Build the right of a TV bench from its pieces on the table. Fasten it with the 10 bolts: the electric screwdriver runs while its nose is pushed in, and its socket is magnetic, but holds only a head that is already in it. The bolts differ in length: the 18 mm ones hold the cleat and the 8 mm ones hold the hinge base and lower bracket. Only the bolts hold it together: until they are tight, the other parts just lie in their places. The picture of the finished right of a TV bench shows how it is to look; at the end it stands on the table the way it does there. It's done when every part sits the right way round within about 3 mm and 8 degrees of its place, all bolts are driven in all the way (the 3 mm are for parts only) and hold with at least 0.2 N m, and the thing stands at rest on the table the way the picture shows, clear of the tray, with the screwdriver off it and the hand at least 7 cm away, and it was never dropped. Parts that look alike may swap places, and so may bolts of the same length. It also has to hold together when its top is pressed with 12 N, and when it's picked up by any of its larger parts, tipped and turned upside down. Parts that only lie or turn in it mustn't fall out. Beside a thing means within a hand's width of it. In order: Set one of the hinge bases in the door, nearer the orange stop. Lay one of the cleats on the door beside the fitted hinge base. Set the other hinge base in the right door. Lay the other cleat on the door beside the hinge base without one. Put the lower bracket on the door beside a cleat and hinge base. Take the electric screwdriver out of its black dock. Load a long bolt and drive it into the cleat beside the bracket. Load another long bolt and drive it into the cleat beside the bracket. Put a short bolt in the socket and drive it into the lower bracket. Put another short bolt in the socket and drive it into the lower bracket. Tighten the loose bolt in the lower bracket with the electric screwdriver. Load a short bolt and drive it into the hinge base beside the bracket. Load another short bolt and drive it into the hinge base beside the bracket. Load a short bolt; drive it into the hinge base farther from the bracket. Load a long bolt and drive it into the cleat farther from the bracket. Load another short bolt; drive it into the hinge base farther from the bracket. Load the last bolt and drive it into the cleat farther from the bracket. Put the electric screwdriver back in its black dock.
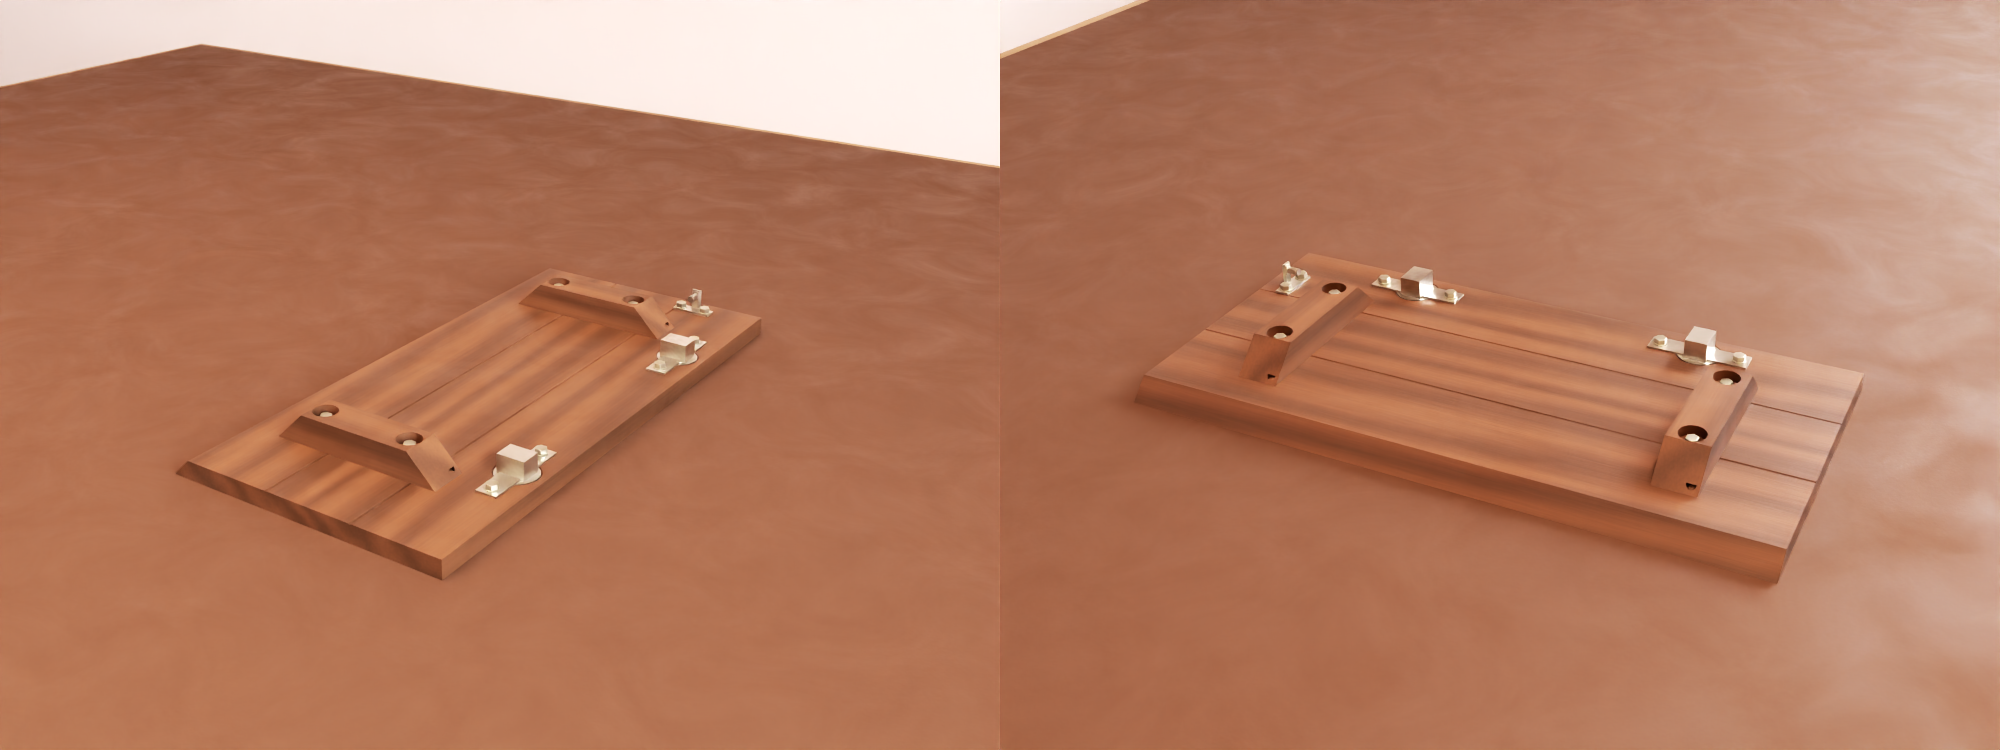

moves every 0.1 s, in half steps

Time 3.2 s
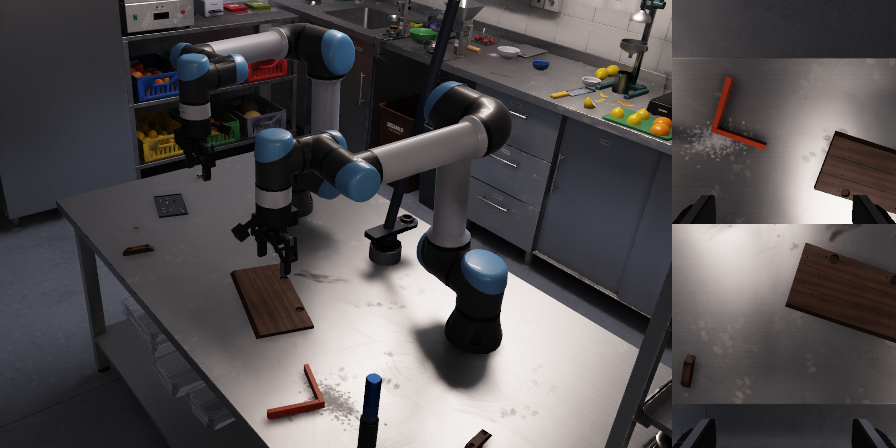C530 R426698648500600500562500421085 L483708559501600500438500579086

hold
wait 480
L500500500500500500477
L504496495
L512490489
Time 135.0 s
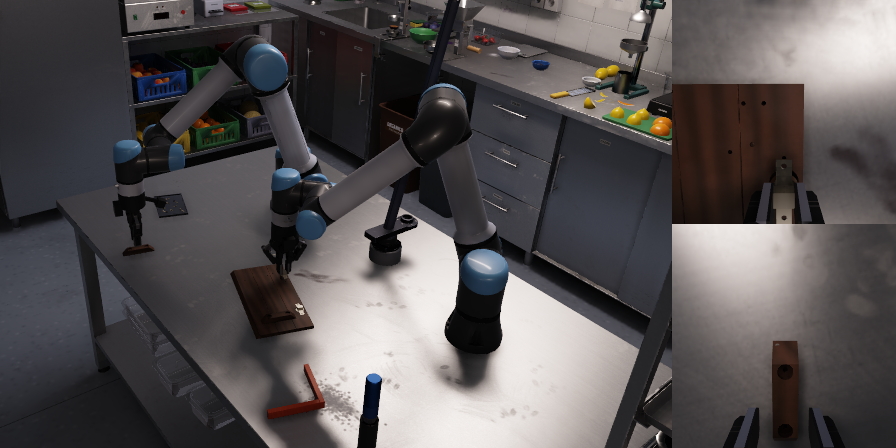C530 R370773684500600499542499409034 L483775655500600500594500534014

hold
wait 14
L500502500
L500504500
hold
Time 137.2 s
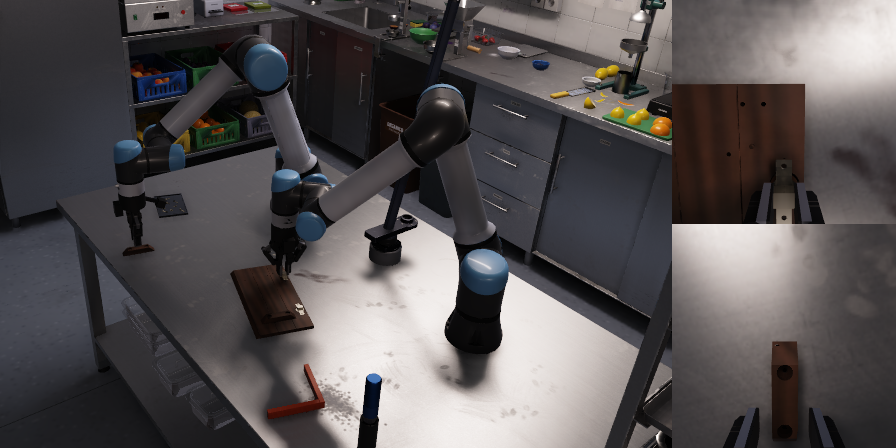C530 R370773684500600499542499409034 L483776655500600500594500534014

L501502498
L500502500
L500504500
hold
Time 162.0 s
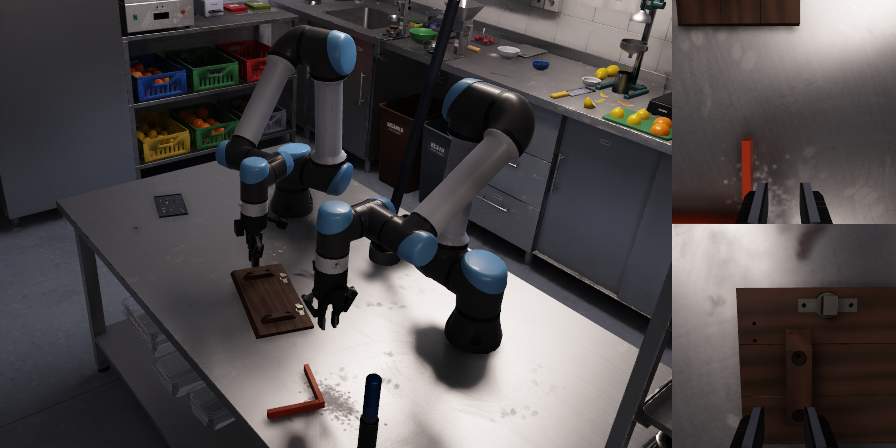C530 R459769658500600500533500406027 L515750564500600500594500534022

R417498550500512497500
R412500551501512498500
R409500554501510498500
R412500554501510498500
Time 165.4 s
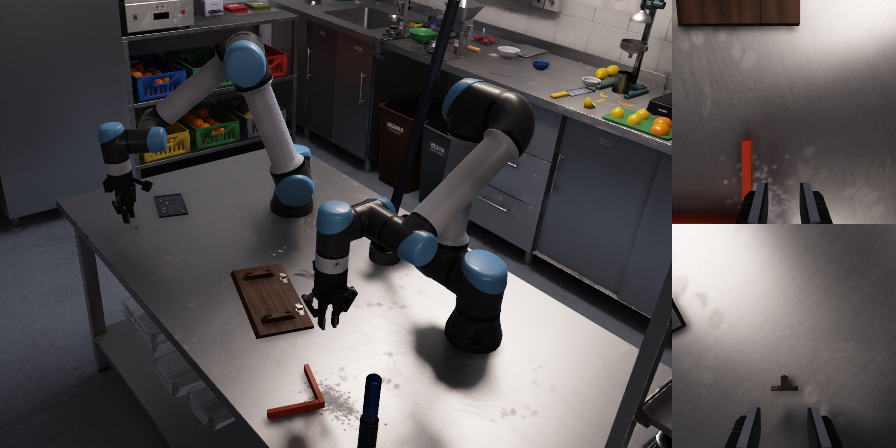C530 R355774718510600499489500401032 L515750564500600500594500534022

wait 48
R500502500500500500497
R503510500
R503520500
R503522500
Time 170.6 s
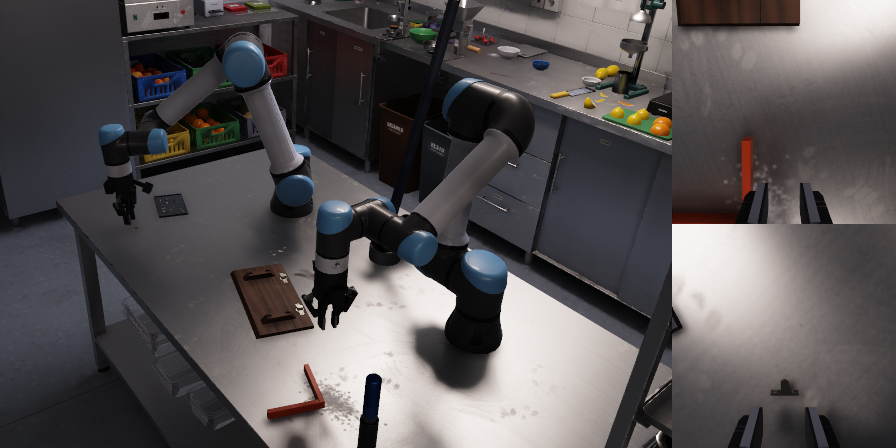C530 R356776718510600499489500401029 L515750564500600500594500534022

R503522500
R503520500
R501518498
hold
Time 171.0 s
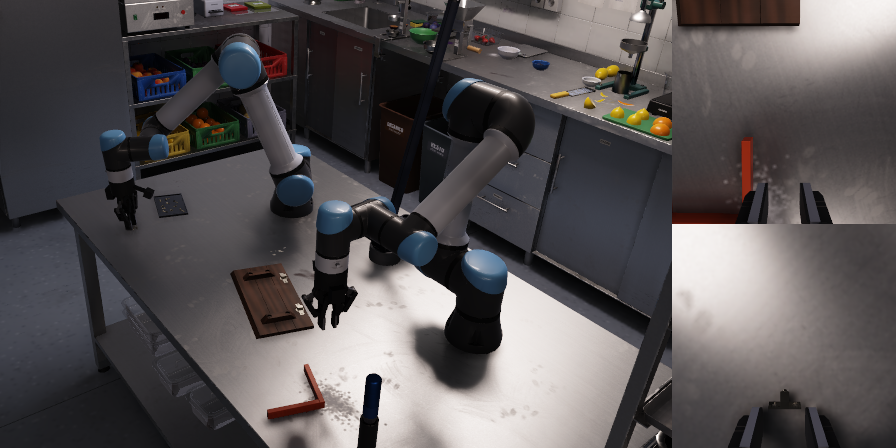C530 R356780718510600499489500401029 L515750564500600500594500534022

hold
R500500500
hold
hold
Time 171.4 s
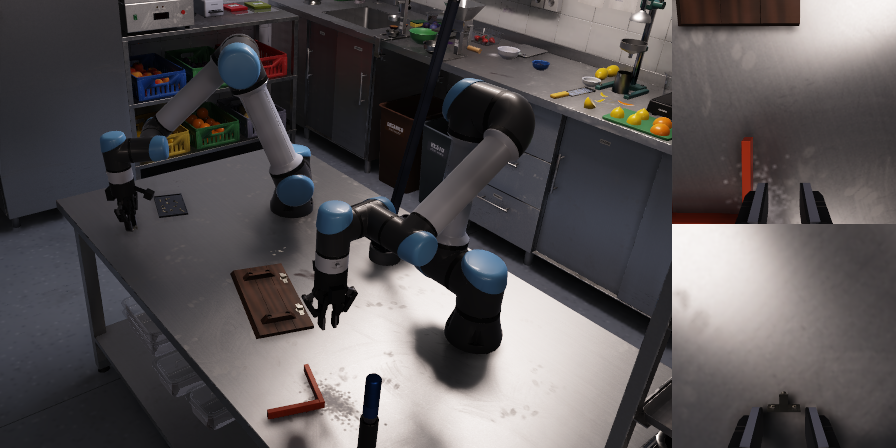C530 R356781718510600499489500401029 L515750564500600500594500534022

hold
hold
R500500500501500498471
hold
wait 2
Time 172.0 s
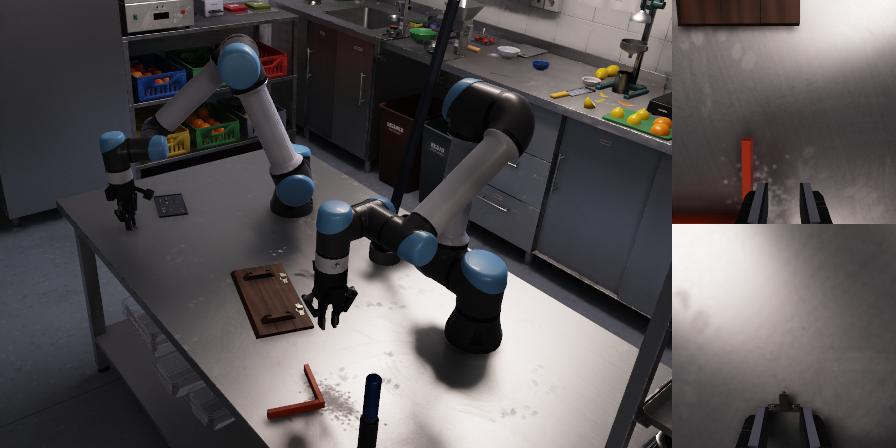C530 R356781718510599500489501401021 L515750564500600500594500534022

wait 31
R500492500 L496500505500502500494
R500478500 L490498512499504502500
R511468491495500496500 L479496527498508506500
R529464472489502491500 L466494542498516509500
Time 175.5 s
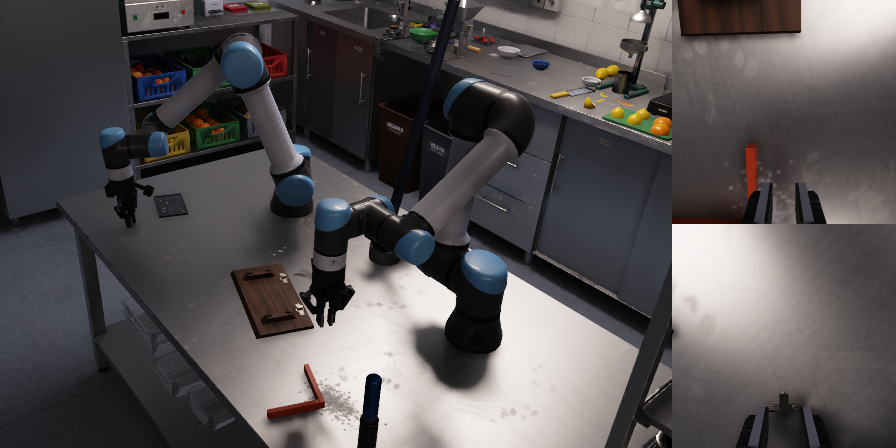C530 R356778718511599499489500401021 L513750566499600499595501532016

R550468454486504485500 L455490559497522510500
R566476438481504479500 L445488571495526512500
R578480427478504473500 L438486581494528513500
R579482426477506472500 L435488582491528513500
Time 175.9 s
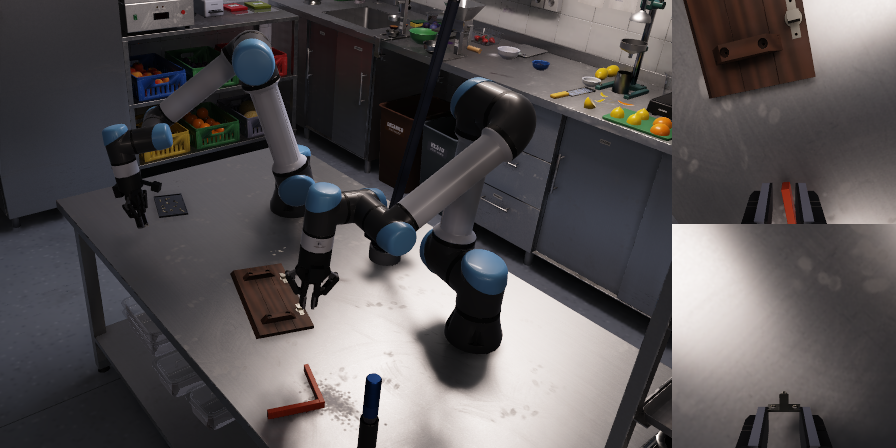C530 R371771705525596486485489402021 L501747581491599496599510513016

R578482427478506473500 L435488582491528513500
R579482426477504472500 L438488581493528515500
R581482427477504472500 L438486581491530516500
R581482427477506472500 L438488581491530513500
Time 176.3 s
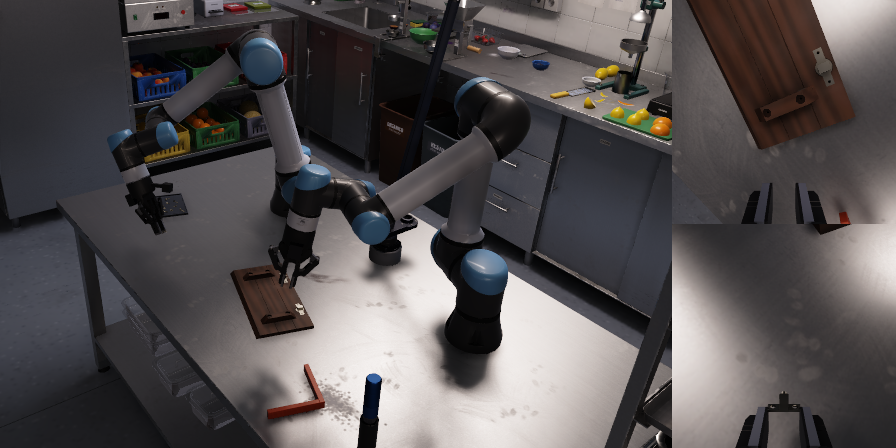C530 R388767689542586470478478405021 L487744599480598492598519490016

R581480424477506472500 L437488583490528512500
R579480426477504472500 L438486581488528514500
R578482427477504472500 L438484579488528514500
R579484426477506472500 L437486580487528512500
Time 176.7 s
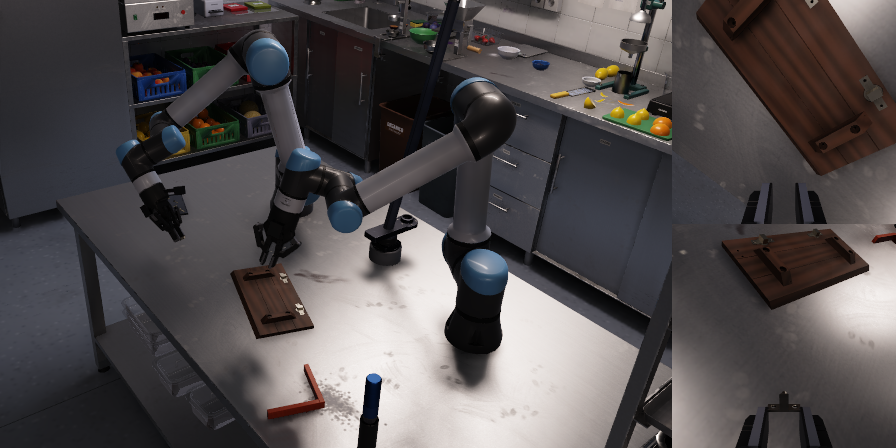C530 R404763675554573458471469409021 L475742615471595489592525470016

R579482426478506473500 L438488581487526512500
R581482424477504472500 L438488581487526512500
R578480427477504472500 L438486579485526511500
R581480427477504472500 L437488580482528511500
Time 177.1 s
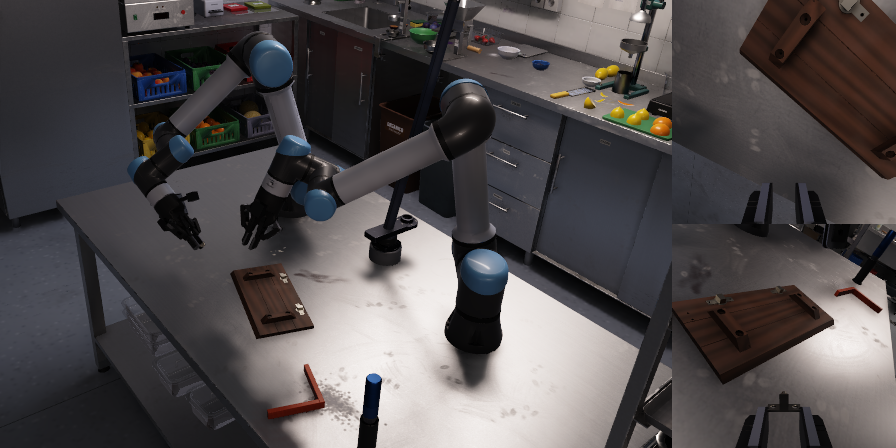C530 R423759657567550445460462417021 L459739634460590485581527448016

R575480430478504473500 L444498565487522510500
R566484438481504476500 L459514536492514506500
R550488454484504481500 L472524511496506505500
R533492470489502488500 L482522500
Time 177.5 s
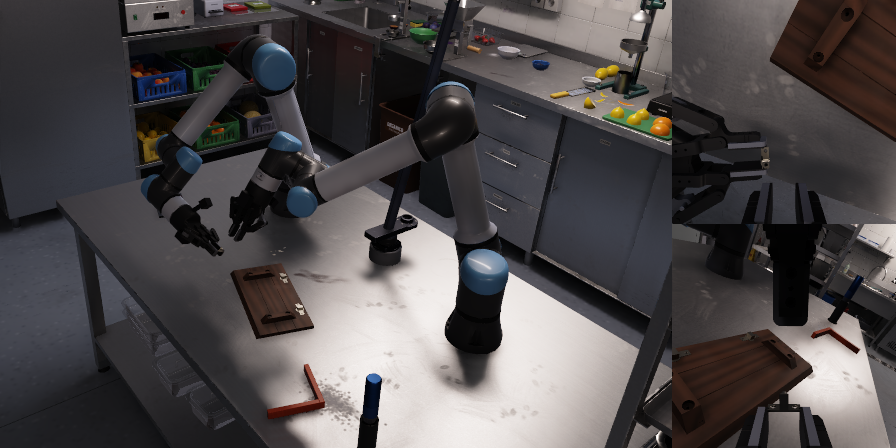C530 R437755644572531438451459423021 L450741643455587483573525437016

R517496483494502492500 L489514498
R507498492
hold
L501500498
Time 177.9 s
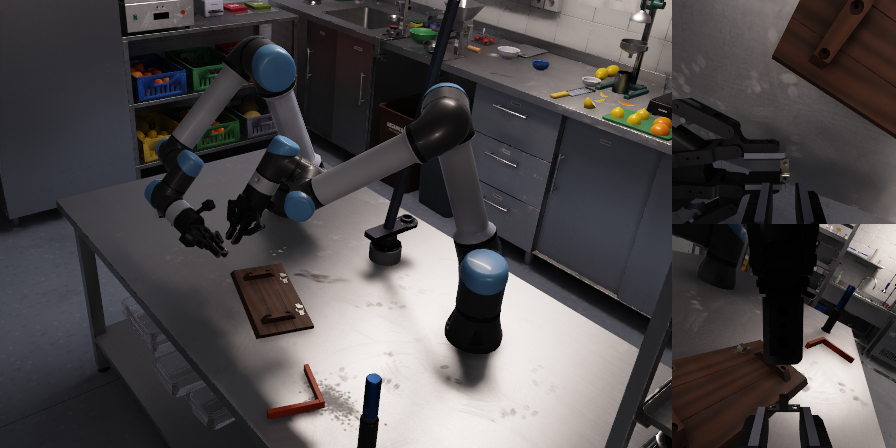C530 R440754642572527436449458425021 L449743643454587483573526437016

hold
L500500500
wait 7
L498502499
L494510498
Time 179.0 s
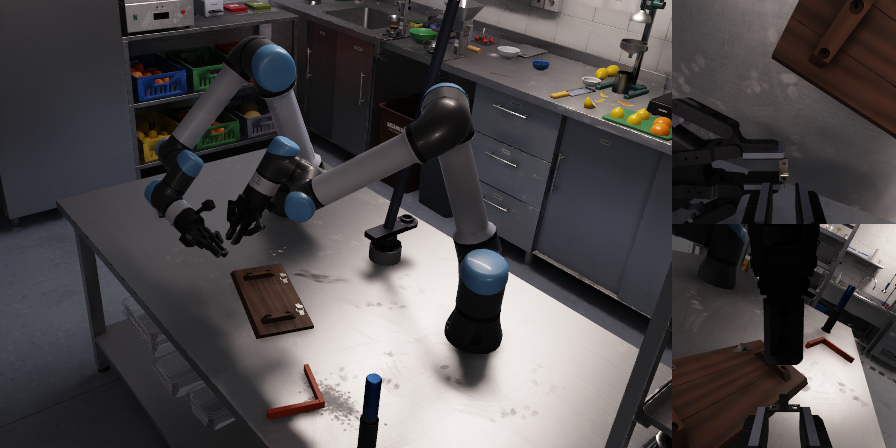C530 R440754642572527436449458425021 L448743643454587483573526437016

L491516498500502500500
L491518498
L491518498
L490516497
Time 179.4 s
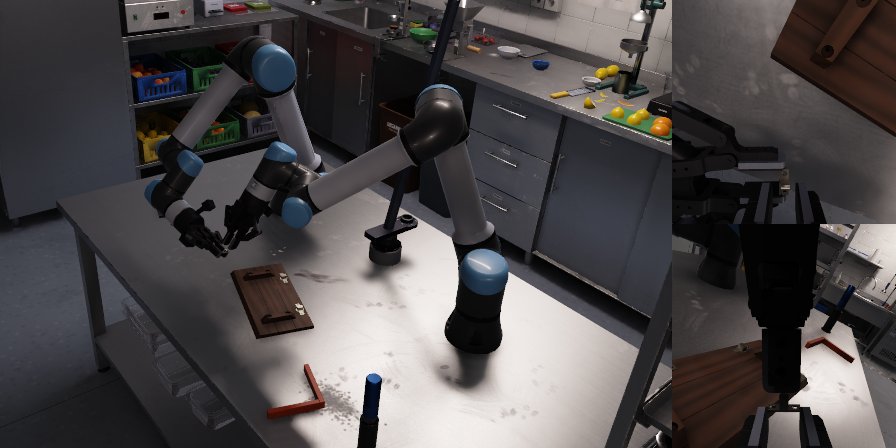C530 R440754642572527436449458425021 L446747642454587483572526436016

L493514496
L494512498
L494512498
hold
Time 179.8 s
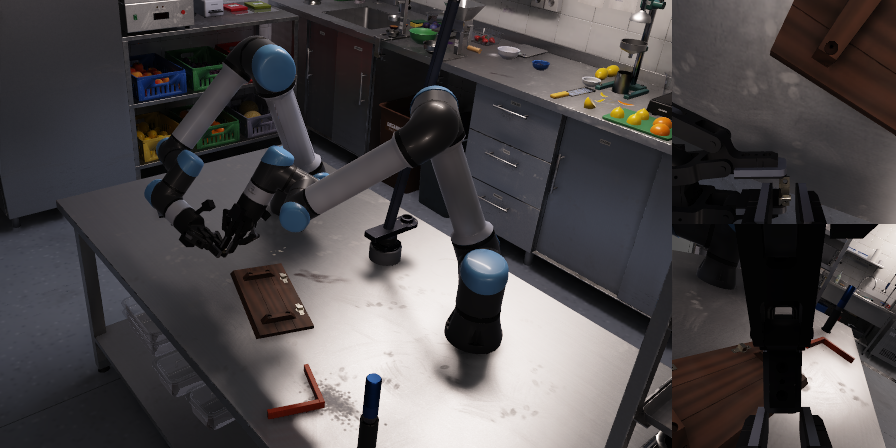C530 R440754642572527436449458425021 L445750642454587483572526436016

hold
hold
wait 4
L500500500500500500484
hold
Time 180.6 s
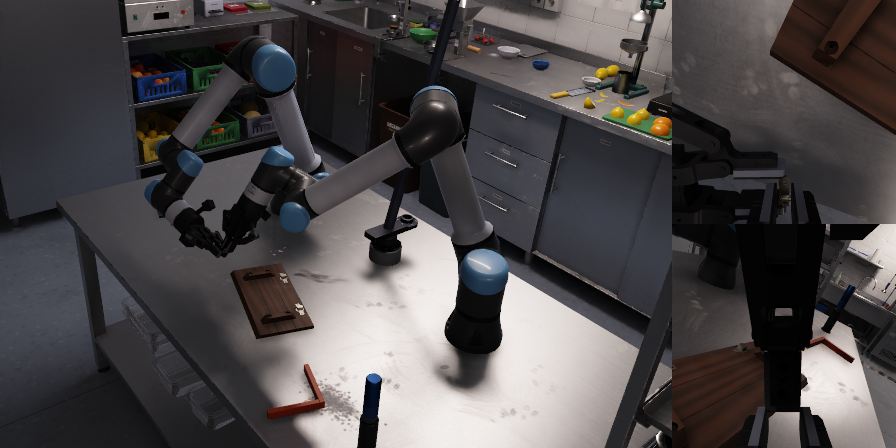C530 R440754642572527436449458425021 L445749642454587483572526436008

hold
hold
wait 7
R500500500500500500514
R500500500500500500509
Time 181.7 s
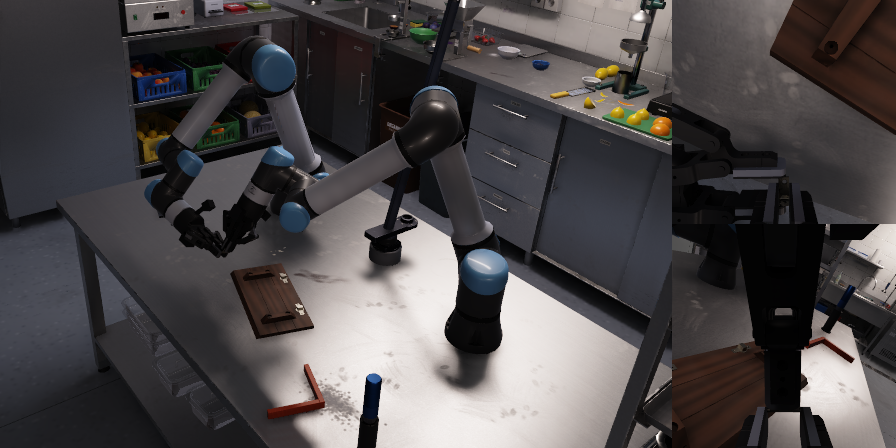C530 R440754642572527436449458425032 L445749642454587483572526436007

hold
hold
hold
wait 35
R497498503 L503502503500502500500
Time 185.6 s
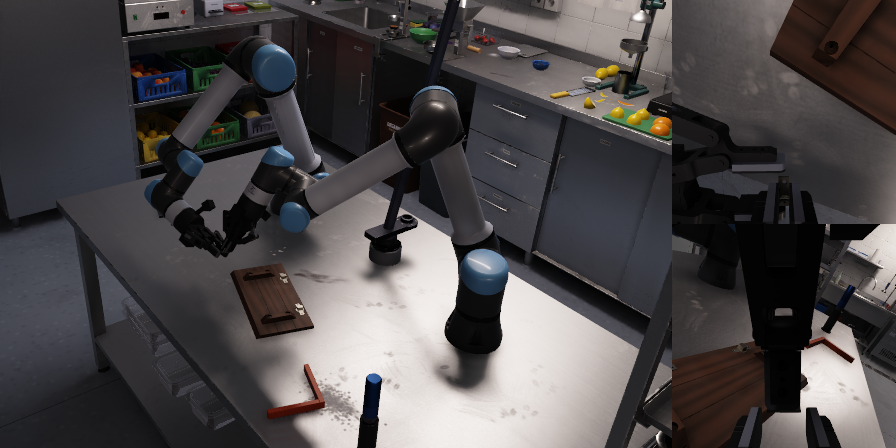C530 R440754642572527436449458425031 L445749642454587483572526436007

R492496509 L509508508500506494500
R483494517 L520516520498510487500
R470490529503500500500 L537528537498518477500
R461490546508502499500 L554540551498528469500
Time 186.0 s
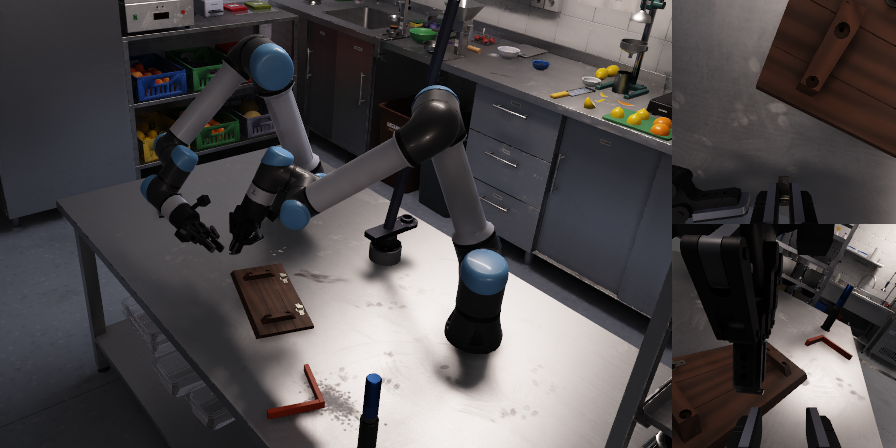C530 R434753647572528436449459424031 L451754648463592487567517428007

R456500567525504498500 L566548562500536463500
R458510583541508495478 L570552563503538460500
R456514594549512495500 L572554567505540457500
R455516599551516496500 L567554563507538461500
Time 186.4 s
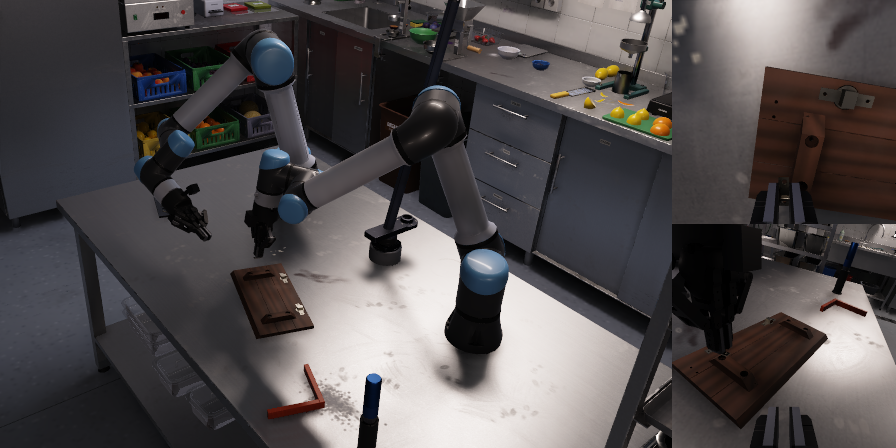C530 R425755666568544442442484420007 L466766662489599496546501411007

R455516599552518497500 L555552550508530470500
R456516597551518499500 L536546531506520481500
R455516596550520500500 L515538513503510490500
R455516599550522500500 L503526505
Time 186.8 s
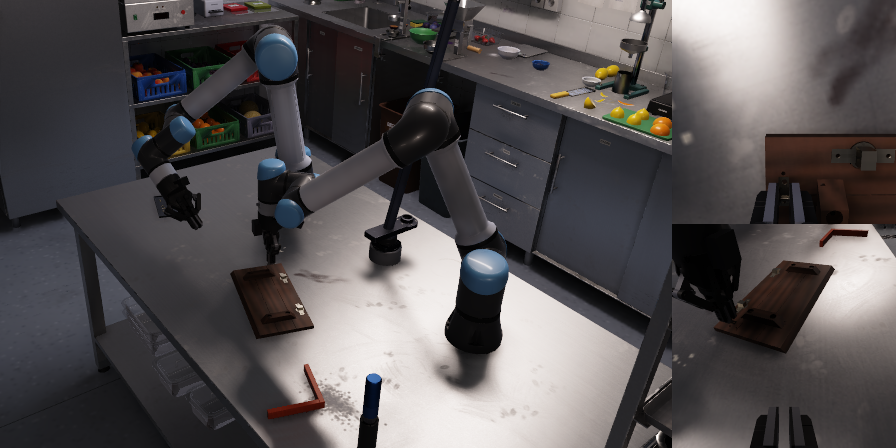C530 R415758687560563451429513430007 L473775667501600500535499406007

R456516597548524502500
R455516596547528503500 L500502500
R455516599547530506500
R456514597544530506500
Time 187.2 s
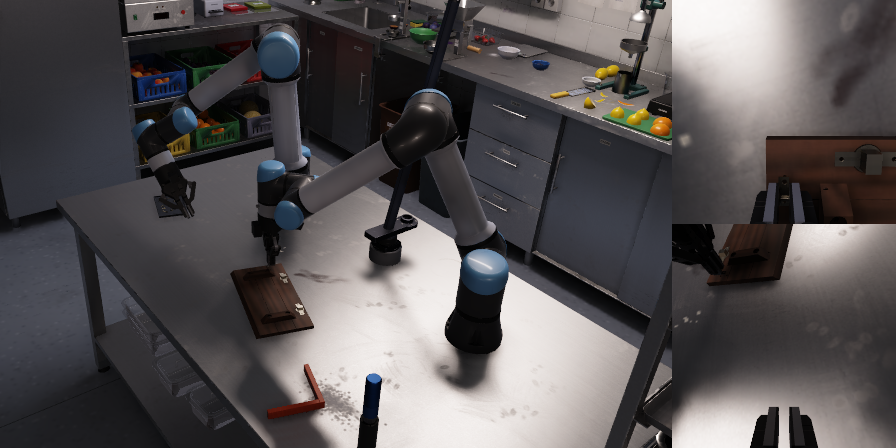C530 R405761708549579463416531455007 L473775668501600500535500406007

R456514597543532508500
R456516597542532510500
R455516599542534512500
R454514597539536513500
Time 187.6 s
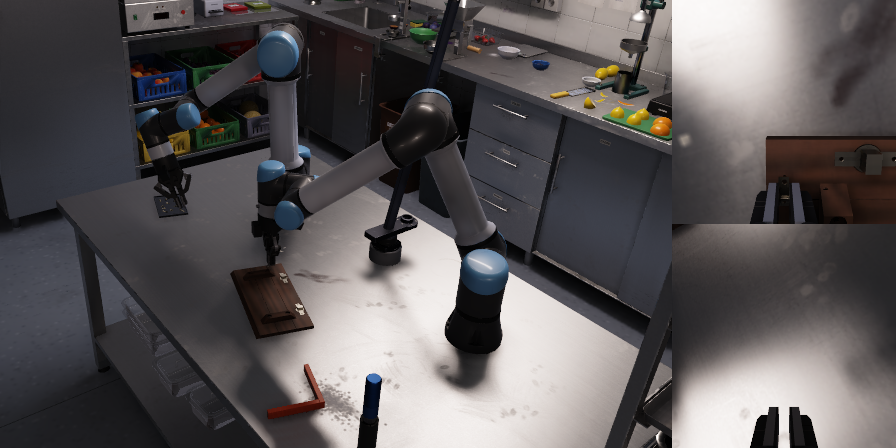C530 R396764727537590475407534483007 L473775668501600500535500406007

R454514597538538514500
R453514602537540516500
R454514600534540519500
R453514602534540521500
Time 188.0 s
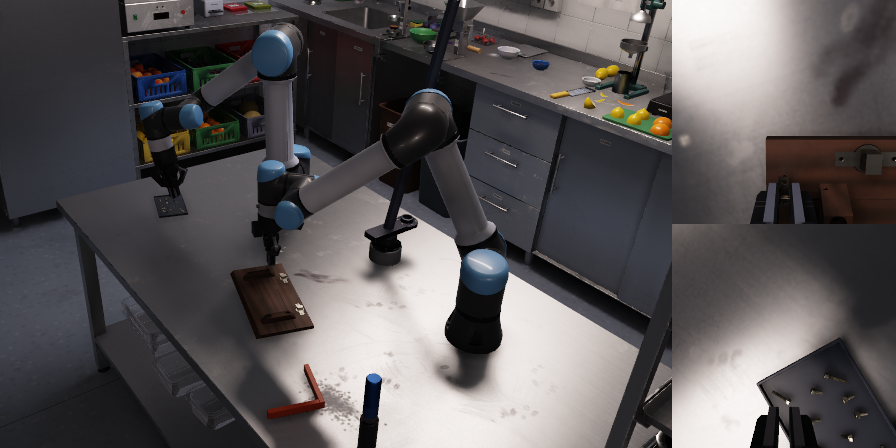C530 R384768751520598492405521523007 L473775668501600500535500406007

R454512600531540522500
R457514590527536521500
R466524571521528518500
R479530546514518515500
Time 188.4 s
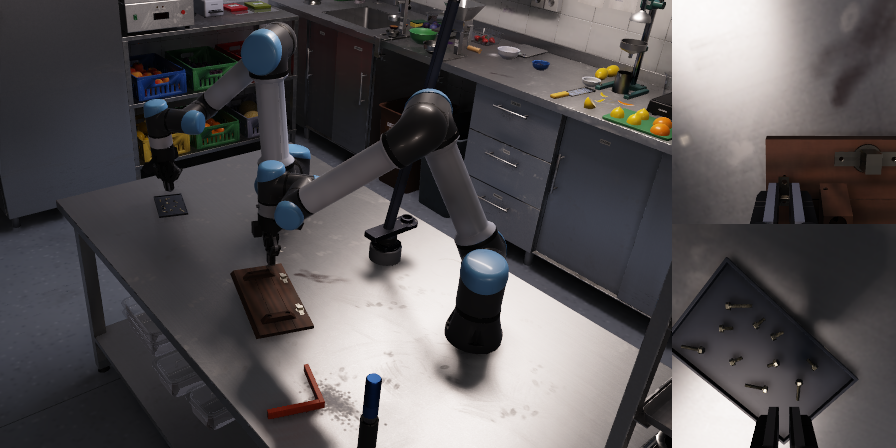C530 R376772769507600505412503547007 L473775668501600500535500406007

R490530521508510507500
R496522505
R500512500502500501500
hold
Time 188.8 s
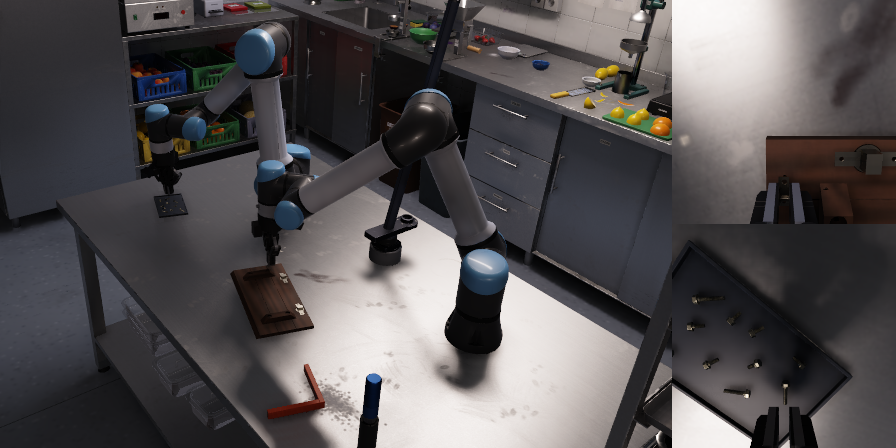C530 R376775770505600507413501550007 L473775668501600500535500406007

hold
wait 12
L498500499
hold
hold
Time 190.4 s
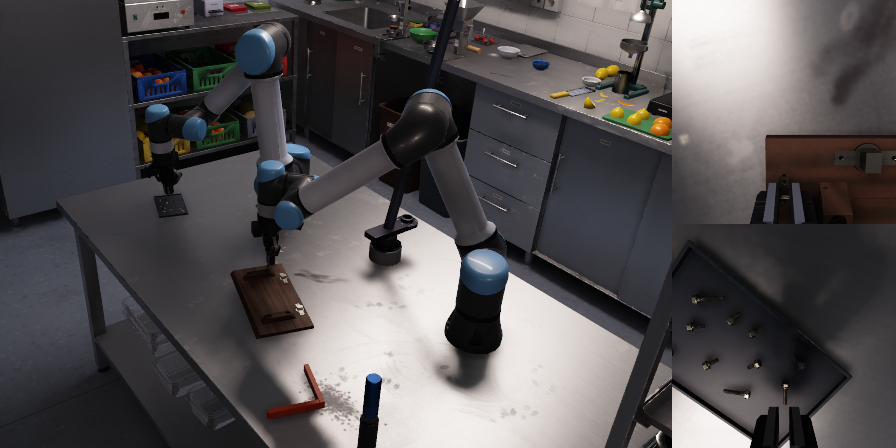C530 R375775770505600507413500550007 L472775668501600500535500406007

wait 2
L500502500
hold
L500504500
hold
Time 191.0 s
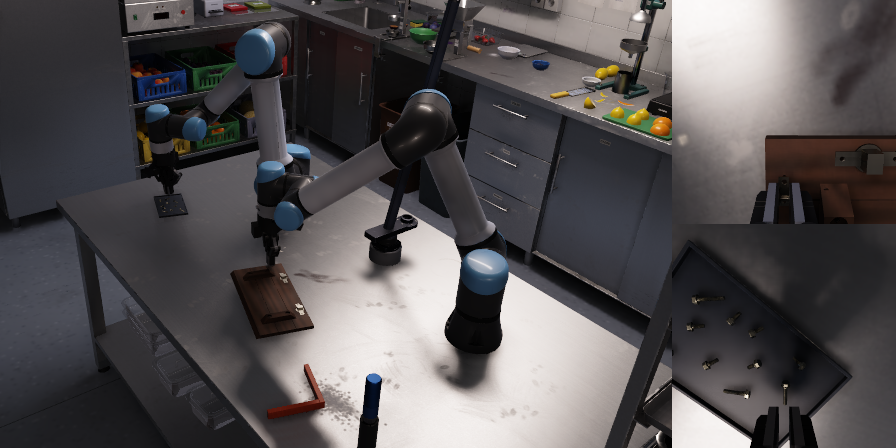C530 R375775770505600507413500550007 L472776668501600500535500406007

L500504500
hold
L500502500
L500502500
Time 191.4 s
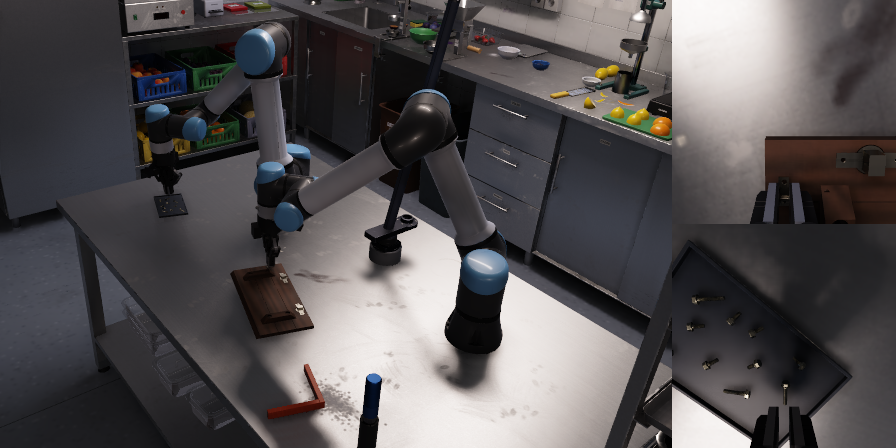C530 R375775770505600507413500550007 L472776668501600500535500406007

hold
L500504500
hold
L501504498
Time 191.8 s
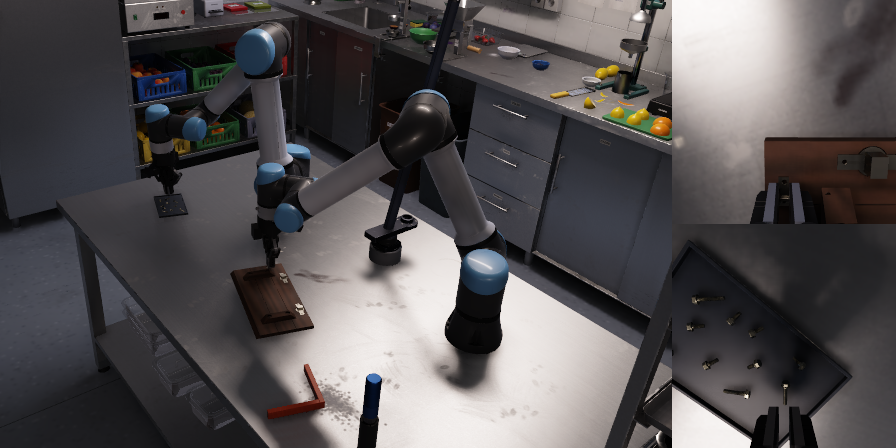C530 R375775770505600507413500550007 L472777668501600500535500406007

hold
L500500500
hold
hold
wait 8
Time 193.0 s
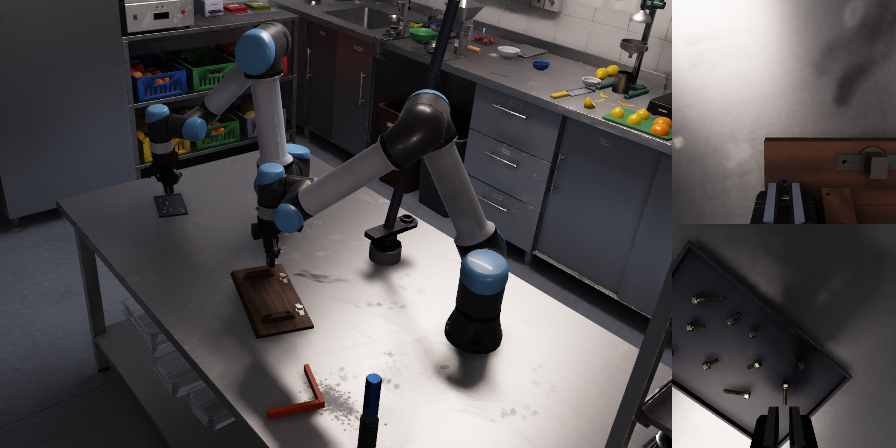C530 R375775770505600507413500550007 L472777667501600500535500406007

L500500500500500500514
L500500500500500500507
hold
hold
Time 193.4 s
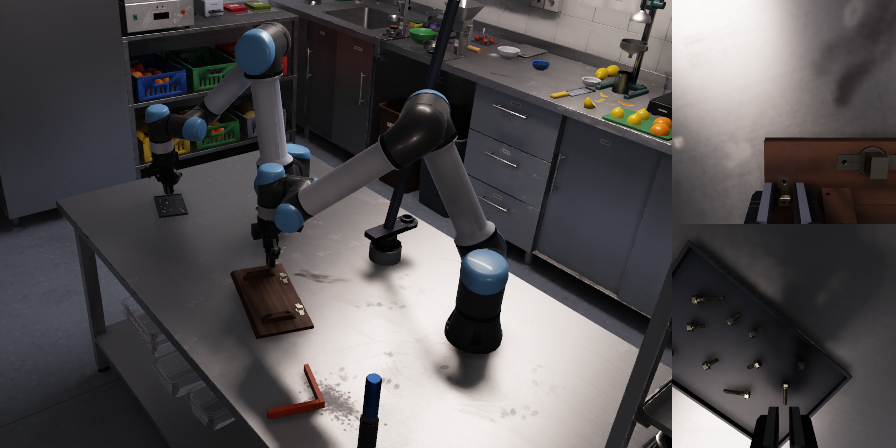C530 R375775770505600507413500550007 L472777667501600500535500406014

hold
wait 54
L500494500
L500484500
L500468497500498500500
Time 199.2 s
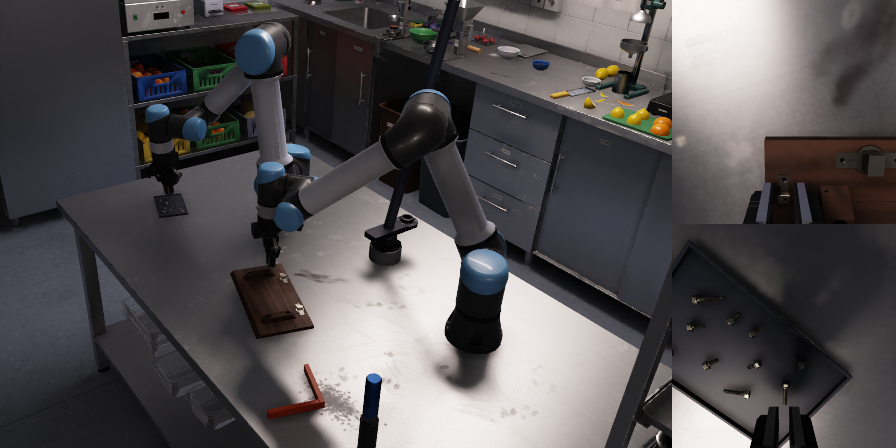C530 R375775770505600507413500550007 L472776667501600500535500406014

L501454493500496500500
L510452469500482500500
L522462437500464500538
L532470414500452500500
